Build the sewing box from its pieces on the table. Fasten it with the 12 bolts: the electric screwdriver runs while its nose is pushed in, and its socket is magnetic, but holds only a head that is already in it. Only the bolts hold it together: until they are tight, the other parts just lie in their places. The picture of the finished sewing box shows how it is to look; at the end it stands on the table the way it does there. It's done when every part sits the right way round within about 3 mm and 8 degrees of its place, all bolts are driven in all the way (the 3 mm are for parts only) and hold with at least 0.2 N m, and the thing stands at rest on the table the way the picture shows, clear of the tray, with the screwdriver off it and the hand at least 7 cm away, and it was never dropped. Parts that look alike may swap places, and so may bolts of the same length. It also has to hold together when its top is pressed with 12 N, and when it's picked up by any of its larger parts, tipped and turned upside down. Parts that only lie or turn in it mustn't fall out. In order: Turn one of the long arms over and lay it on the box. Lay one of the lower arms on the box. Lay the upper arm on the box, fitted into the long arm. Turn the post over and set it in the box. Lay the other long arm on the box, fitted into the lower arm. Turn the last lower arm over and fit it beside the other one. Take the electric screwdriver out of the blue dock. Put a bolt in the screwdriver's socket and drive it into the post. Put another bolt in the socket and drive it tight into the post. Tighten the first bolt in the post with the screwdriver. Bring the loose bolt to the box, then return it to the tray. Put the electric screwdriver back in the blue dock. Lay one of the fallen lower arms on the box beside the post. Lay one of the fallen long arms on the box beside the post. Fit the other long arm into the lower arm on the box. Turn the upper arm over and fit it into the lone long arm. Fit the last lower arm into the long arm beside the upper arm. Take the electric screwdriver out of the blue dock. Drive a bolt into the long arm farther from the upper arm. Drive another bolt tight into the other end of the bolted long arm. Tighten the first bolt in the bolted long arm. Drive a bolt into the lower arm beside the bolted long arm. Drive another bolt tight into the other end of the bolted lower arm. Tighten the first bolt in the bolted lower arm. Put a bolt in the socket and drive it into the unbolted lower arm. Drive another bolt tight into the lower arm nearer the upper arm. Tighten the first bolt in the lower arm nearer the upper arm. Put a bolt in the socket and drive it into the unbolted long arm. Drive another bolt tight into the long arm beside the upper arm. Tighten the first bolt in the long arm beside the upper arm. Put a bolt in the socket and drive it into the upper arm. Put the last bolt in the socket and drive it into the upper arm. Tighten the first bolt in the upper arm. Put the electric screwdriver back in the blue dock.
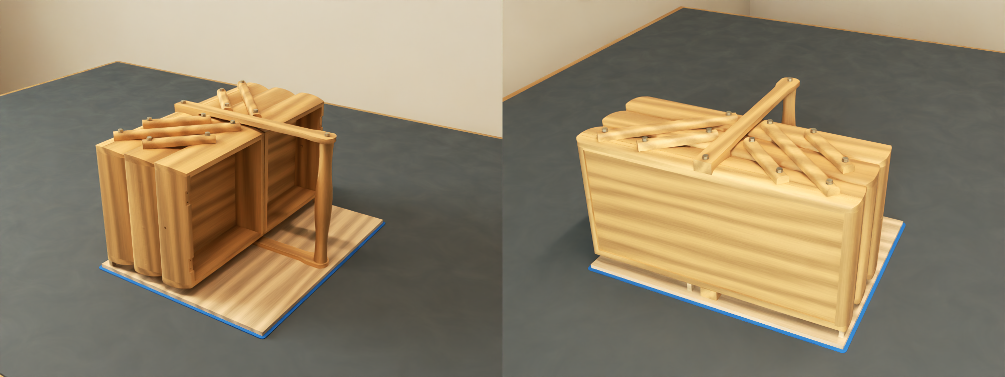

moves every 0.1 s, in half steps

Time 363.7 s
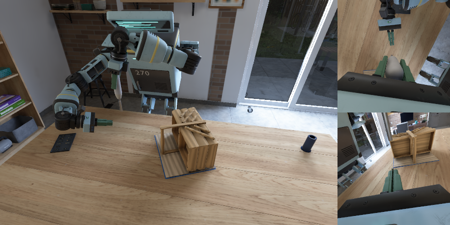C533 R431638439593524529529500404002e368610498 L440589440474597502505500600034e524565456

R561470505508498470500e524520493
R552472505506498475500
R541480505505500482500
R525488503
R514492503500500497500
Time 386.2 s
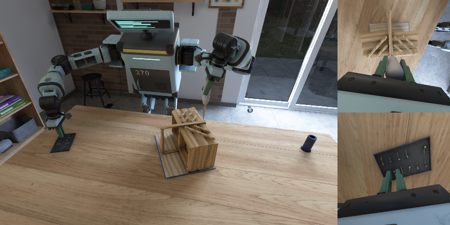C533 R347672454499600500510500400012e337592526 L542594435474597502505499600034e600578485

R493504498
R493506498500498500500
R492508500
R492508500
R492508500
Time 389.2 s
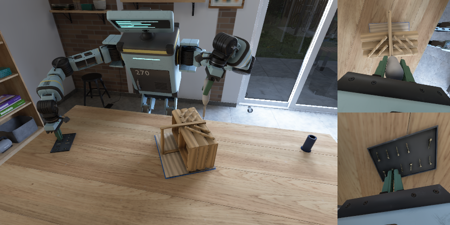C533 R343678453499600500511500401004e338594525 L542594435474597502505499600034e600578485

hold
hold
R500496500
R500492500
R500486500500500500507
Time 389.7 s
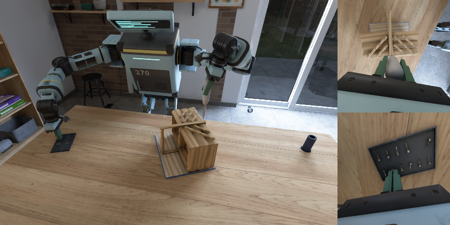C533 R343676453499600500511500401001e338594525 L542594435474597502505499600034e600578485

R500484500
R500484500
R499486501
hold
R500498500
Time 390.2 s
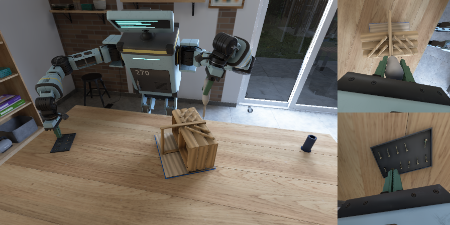C533 R343673453499600500511500401002e338593525 L542594435474597502505499600034e600578485

hold
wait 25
Le496514493
Re499498501 Le492524489
Le488528487
R500494497 Le489522488
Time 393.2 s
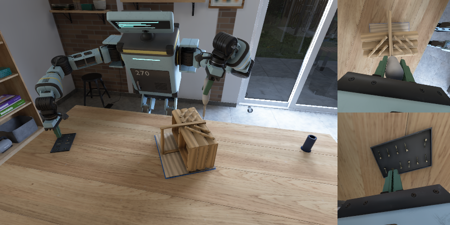C533 R343672453499600499511499401002e338592525 L542593435474597501505500600034e598582483

Le489526488
hold
Le494508494
hold
hold
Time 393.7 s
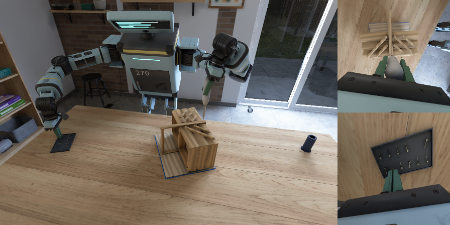C533 R343673453499600500511500401002e337593525 L542594435474597502505499600034e596587481

hold
hold
hold
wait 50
L506502500
L511504500
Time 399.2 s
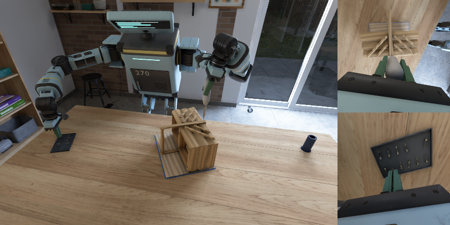C533 R343673453499600500511500401002e337592525 L542595435474597502505499600034e597587482

L508504500
L503502500
L500502500
hold
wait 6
L500500500
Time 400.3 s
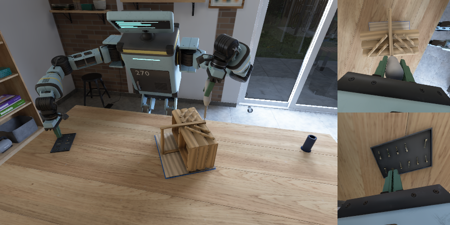C533 R343673453499600500511500401002e337592525 L543596435474597502505499600034e598587483

L499502501
hold
L500500500
L500502500
L499502501
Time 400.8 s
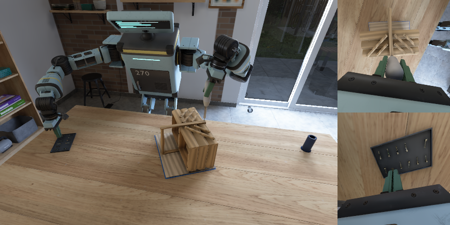C533 R343673453499600500511500401002e337592525 L543597435474597502505499600034e598587483

L497502500
hold
L500502500
hold
L500502500
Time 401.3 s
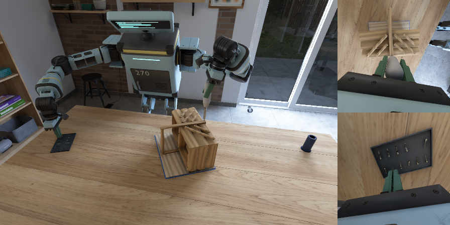C533 R343673453499600500511500401002e337592525 L543598435474597502505499600034e598588483

hold
L500502500
hold
L501502501
hold
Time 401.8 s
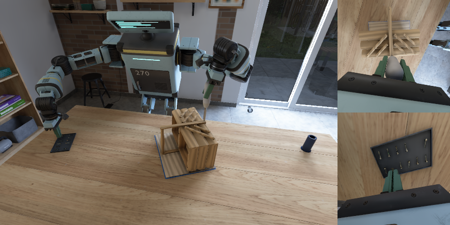C533 R343673453499600500511500401002e337592525 L543598435474597502505499600034e598588483

L500502500
L500502500
hold
L501500501
L501502501
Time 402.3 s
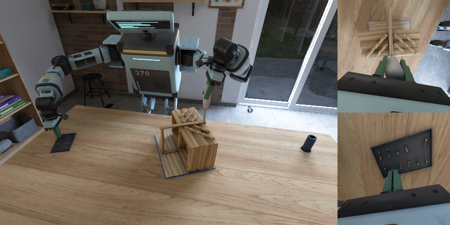C533 R343673453499600500511500401002e337592525 L543599435474597502505499600034e598588484

L500502500
hold
hold
hold
hold
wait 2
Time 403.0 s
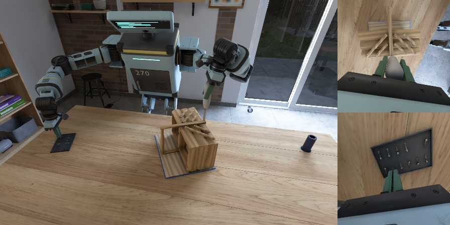C533 R343673453499600500511500401002e337592525 L543599435474597502505499600034e598588484

Le487528490
hold
hold
hold
L500500500
L499500499
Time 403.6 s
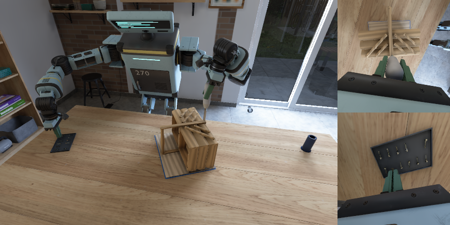C533 R343673453499600500511500401002e337592525 L543599435474597502505499600034e597592482

L500498497
L500498497
hold
L501500499
L503500500
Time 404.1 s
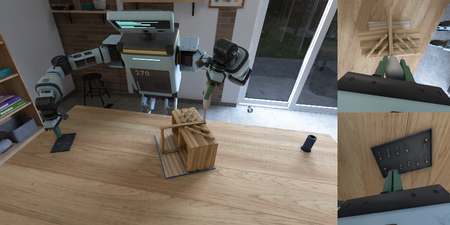C533 R343673453499600500511500401002e337592525 L543599435474597502505499600034e596592482

L503500503
L500500503
L499500504
L497500503
L497500500
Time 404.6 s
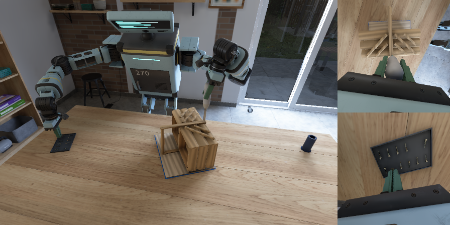C533 R343673453499600500511500401002e337592525 L543599436474597501505500600034e597592482

hold
L497500497
L500500497
hold
L501500499
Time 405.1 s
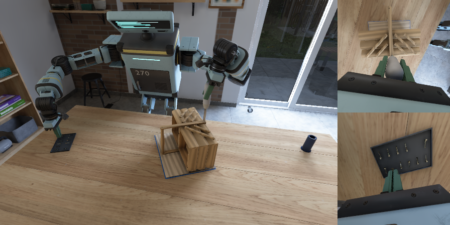C533 R343673453499600500511500401002e337592525 L543599435474597502505499600034e596592482

L503500500
hold
L501500501
hold
L499500501
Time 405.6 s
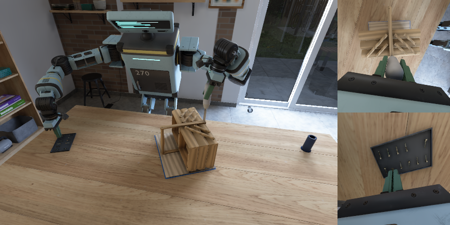C533 R343673453499600500511500401002e337592525 L543599435474597502505500600034e597592482

hold
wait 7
L500502500
L500506500
L500508500
L500508500
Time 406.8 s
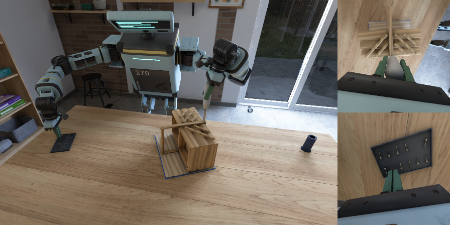C533 R343673453499600500511500401002e337592525 L543600435474597501505500600034e597592482

L500508500
L500508500
L500508500
L500508500
L500510500
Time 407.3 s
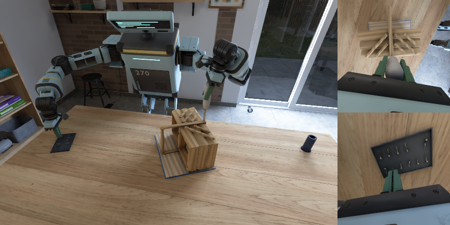C533 R343673453499600500511500401002e337592525 L543600435474597501505500600034e597592483

hold
hold
hold
L500510500
hold
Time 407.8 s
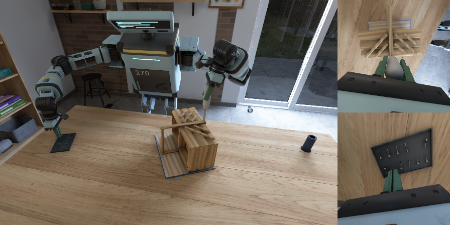C533 R343673453499600500511500401002e337592525 L543601435474597501505500600034e597592483

hold
hold
hold
hold
hold
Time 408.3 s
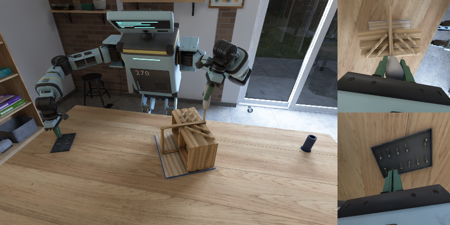C533 R343673453499600500511500401002e337592525 L543601435474597501505500600034e597592483

hold
Le496512499
L500510500
hold
hold
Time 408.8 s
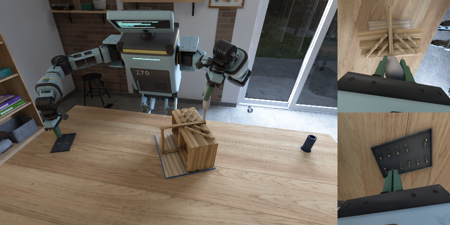C533 R343673453499600500511500401002e337592525 L543601435474597501505500600034e597593483

R504496499500500497500 L500502500
R509488497500500494500 L500492500e500490500
R523476495500500489500 L500480500e501476499
R540466492502500482500 L499466499e503464497
R555462494502502473500 L489456503e496464490
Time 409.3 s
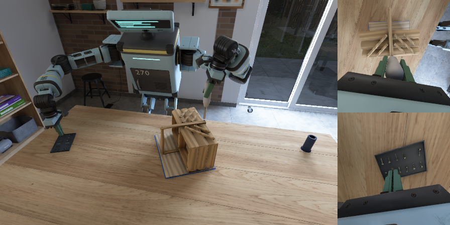C533 R350667452510599501511500401002e337591525 L542596435474597502505499600034e597589482

R567458491502502468500 L473460504e488470484
R575460489504500463500 L449474502e481470480
R581464486504500463500 L426486504e476464475
R581470486504502463500 L412492507e472460474
R579472487504502463500 L409494510e468460472
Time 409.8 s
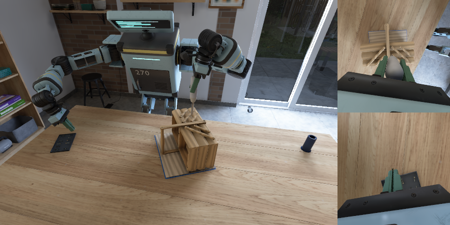C533 R371657449543590504510500400002e339592522 L525591436474597502505499600034e591580476

R578468486502502465500 L408492508
R581476489502502465500 L407496507e447482462
R582474485501502463500 L405494505
R581476486501502463500 L407496507
R581480489502502465500 L407500507
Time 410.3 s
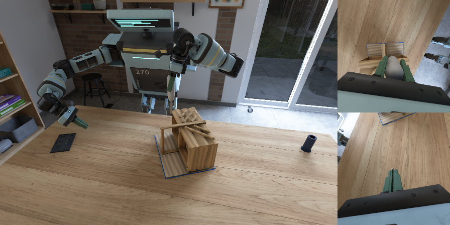C533 R393650446570571505508499400002e343596518 L499590437475597502505499600034e576574465

R581474486502502465500 L407494507
R581474486502500465500 L407494507e428482472
R581474486501502463500 L409494507
R579474487501502463500 L409492507
R579472487501502463500 L408490508
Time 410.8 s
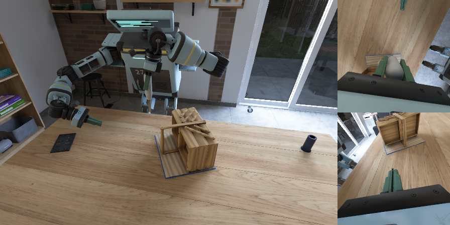C533 R416643443590543506507499400002e348604514 L473589438475597502505499600034e556570457

R579472487502502465500 L408492508
R579472487502502465500 L407496507e420482491
R575470489501502466500e530540485 L409496507
R577468493501502466500 L408494508
R567462491499502470500 L418488507
